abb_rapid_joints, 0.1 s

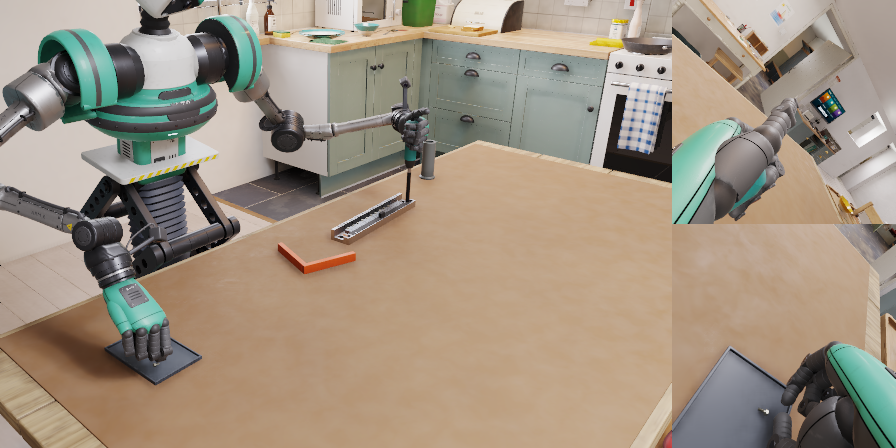R joints 33 67 -39 96 52 -50 25, 532 -392 25, -4 -4 -100, 100 1 -5, 1, tips 18 36 106, 18 59 108, 6 44 74, -10 40 66, -22 39 59. L joints 5 33 38 86 117 -81 14, 446 413 231, 12 -99 2, -99 -12 0, 0, tips 65 -96 79, 21 -45 80, 5 -43 80, -11 -36 77, -29 -50 77. Torso joints 237. Base. Camera 1334 -843 658, -60 69 -41, 75 66 1
T_ROB_R: MoveAbsJ [33.2,67.4,-39.3,95.5,52.3,-49.6,25.2], vmax, fine, tool0;
T_ROB_R: g_MoveTo 0.7;
T_ROB_R: Set_thumb [17.5,35.7,106.2];
T_ROB_R: Set_index [18.2,59.1,108.2];
T_ROB_R: Set_middle [6.1,43.6,74.2];
T_ROB_R: Set_ring [-10.2,39.9,65.7];
T_ROB_R: Set_little [-21.6,39.1,59.2];
T_ROB_L: MoveAbsJ [5.1,33.3,38.0,85.6,117.1,-81.3,14.1], vmax, fine, tool0;
T_ROB_L: g_MoveTo 0.0;
T_ROB_L: Set_thumb [64.7,-95.6,79.3];
T_ROB_L: Set_index [21.4,-44.5,79.8];
T_ROB_L: Set_middle [4.9,-42.7,80.5];
T_ROB_L: Set_ring [-11.1,-36.1,77.2];
T_ROB_L: Set_little [-29.3,-49.9,77.0];
Set_torso [237.4];
Set_base [0.0,0.0,0.0];

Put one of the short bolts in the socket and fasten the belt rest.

T_ROB_R: MoveAbsJ [33.3,67.2,-39.3,95.5,52.3,-49.8,25.2], vmax, fine, tool0;
T_ROB_R: Set_thumb [17.5,35.5,106.1];
T_ROB_R: Set_index [18.1,58.8,108.1];
T_ROB_R: Set_middle [5.7,44.0,73.9];
T_ROB_R: Set_ring [-10.0,40.2,65.7];
T_ROB_R: Set_little [-21.5,39.1,59.3];
T_ROB_L: MoveAbsJ [5.2,33.1,37.8,85.0,117.0,-81.5,13.3], vmax, fine, tool0;
T_ROB_L: Set_thumb [64.4,-95.5,79.7];
T_ROB_L: Set_index [21.5,-44.5,77.3];
T_ROB_L: Set_middle [4.9,-43.8,77.4];
T_ROB_L: Set_ring [-11.4,-37.5,73.4];
T_ROB_L: Set_little [-29.3,-50.4,77.1];
